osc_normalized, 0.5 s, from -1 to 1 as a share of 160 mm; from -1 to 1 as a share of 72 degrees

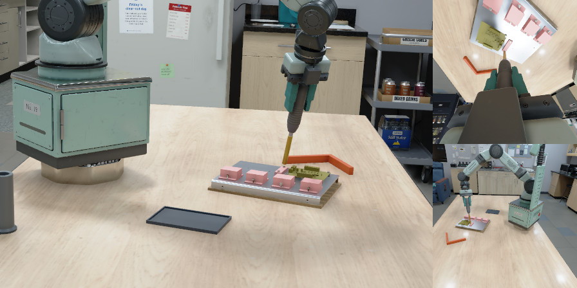R 368 339 200, -31 16 -94, -40 -91 -2, 31. Camera 1439 -890 502, -71 66 -24, 67 74 4

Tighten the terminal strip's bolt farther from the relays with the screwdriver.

[0.001, 0.001, 0.073, 0.000, 0.000, 0.000, 1.00]
